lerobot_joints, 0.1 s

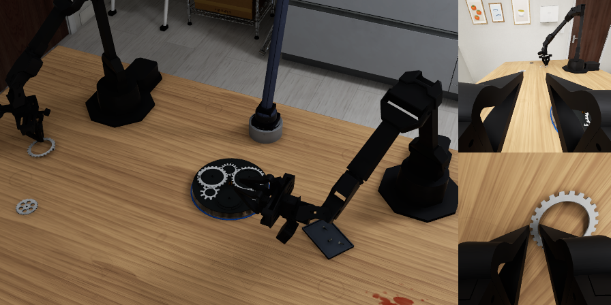R joints -31 3 131 5 52 22, 300 -598 13, -5 11 -99, 83 56 2, 14. L joints 25 20 109 107 71 42, 415 104 204, 0 -100 1, -99 0 -10, 30. Camera 1323 502 1231, -66 -31 -68, -41 91 -1
{"right_j1.pos": -30.9, "right_j2.pos": 3.3, "right_j3.pos": 130.8, "right_j4.pos": 5.0, "right_j5.pos": 51.8, "right_j6.pos": 21.8, "right_grip.pos": 21, "left_j1.pos": 24.6, "left_j2.pos": 19.6, "left_j3.pos": 109.3, "left_j4.pos": 106.6, "left_j5.pos": 71.5, "left_j6.pos": 42.4, "left_grip.pos": 46}

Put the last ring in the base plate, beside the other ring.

{"right_j1.pos": -30.9, "right_j2.pos": 3.3, "right_j3.pos": 130.8, "right_j4.pos": 4.9, "right_j5.pos": 51.8, "right_j6.pos": 22.0, "right_grip.pos": 10, "left_j1.pos": 24.6, "left_j2.pos": 19.6, "left_j3.pos": 109.3, "left_j4.pos": 106.6, "left_j5.pos": 71.5, "left_j6.pos": 42.4, "left_grip.pos": 46}
